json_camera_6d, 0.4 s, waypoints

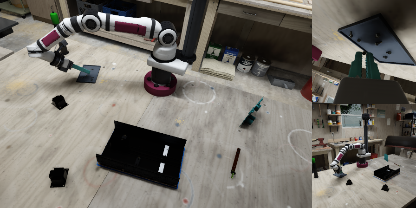R -356 -169 1000, 60 22 77, -69 -35 63, 6. Camera 1432, 8 -69 -72
{"arm": {"position": [-0.356, -0.169, 1.000], "rotation": [-0.411, 0.910, 0.062, -0.688, -0.354, 0.633], "gripper": 0.006}}

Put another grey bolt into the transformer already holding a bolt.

{"arm": {"position": [-0.392, -0.133, 0.952], "rotation": [-0.174, 0.849, -0.499, -0.886, 0.087, 0.456], "gripper": 0.000}}
